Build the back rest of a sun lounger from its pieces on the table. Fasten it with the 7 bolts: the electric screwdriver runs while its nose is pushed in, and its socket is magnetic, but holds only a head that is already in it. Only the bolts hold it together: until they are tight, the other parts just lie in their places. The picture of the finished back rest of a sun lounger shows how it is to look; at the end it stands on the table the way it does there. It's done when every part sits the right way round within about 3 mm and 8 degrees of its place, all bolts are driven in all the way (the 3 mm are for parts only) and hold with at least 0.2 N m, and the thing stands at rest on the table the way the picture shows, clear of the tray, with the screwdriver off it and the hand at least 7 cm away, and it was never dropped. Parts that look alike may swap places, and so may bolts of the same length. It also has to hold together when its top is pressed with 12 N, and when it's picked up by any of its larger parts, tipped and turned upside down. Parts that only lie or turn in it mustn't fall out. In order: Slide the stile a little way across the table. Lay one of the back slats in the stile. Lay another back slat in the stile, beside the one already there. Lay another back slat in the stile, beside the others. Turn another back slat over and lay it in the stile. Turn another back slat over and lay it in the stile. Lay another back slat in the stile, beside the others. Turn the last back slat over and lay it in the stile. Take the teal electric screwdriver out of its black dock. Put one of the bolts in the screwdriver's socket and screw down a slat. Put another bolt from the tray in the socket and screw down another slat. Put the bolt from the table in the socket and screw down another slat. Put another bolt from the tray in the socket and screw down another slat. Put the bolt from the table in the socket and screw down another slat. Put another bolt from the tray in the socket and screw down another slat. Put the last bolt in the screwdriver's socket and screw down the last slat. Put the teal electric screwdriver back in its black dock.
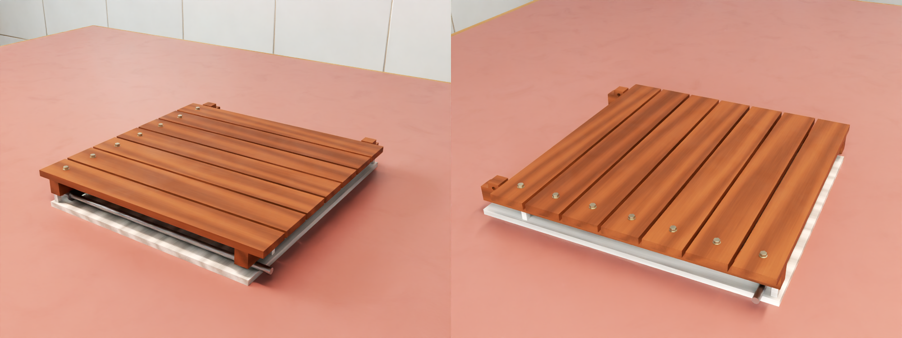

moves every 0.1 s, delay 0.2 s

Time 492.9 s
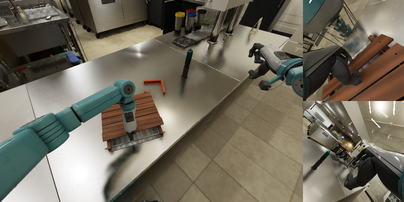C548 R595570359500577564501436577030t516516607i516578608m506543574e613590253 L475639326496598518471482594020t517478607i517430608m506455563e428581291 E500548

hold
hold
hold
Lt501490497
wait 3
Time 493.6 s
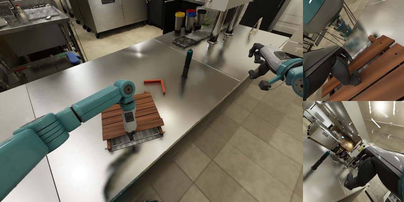C548 R595570359500577564501436577030t516516607i516578608m506543574e613590253 L475639326496598518471482594020t516478607i517430608m506455563e428581291 E500548

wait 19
Lt502490497
hold
hold
Li502510496
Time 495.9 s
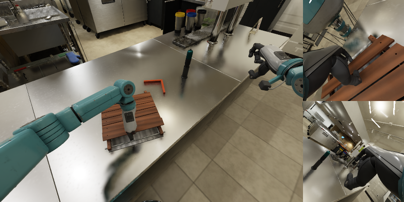C548 R595570359500577564501436577030t516516607i516578608m506543574e613590253 L475639326496598518471482594020t516478607i517430608m506455563e428581291 E500548

Lt500490496
hold
hold
hold
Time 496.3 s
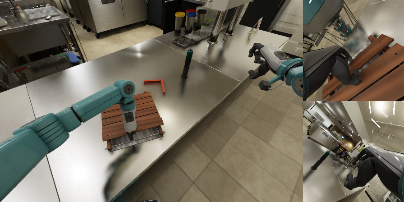C548 R595570359500577564501436577030t516516607i516578608m506543574e613590253 L475639326496598518471482594020t517478607i517430608m506455563e428581291 E500548

hold
hold
hold
hold
hold
hold
hold
hold
hold
hold
hold
hold
hold
hold
hold
hold
hold
hold
hold
hold
Lt501490497
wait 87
L500501500
hold
L500501500
L500501500
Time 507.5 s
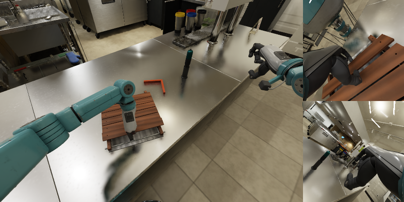C548 R595570359500577564501436577030t516516607i516578608m506543574e613590253 L475639326496598518471482594020t517478607i517430608m506455563e428581291 E500548

hold
L500501500
L500501500
L500501500
